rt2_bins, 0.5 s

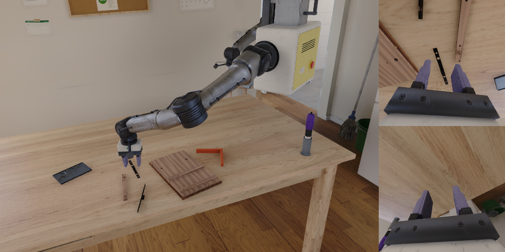R 419 -201 211, 0 0 -100, 50 -87 0, 46. L 391 648 73, 0 0 -100, 76 64 0, 46. Base. Camera -522 1317 763, 59 -68 -43, -77 -63 -4

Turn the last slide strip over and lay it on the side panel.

0 128 128 128 128 128 128 130 139 162 119 127 128 167 130 128 128 128
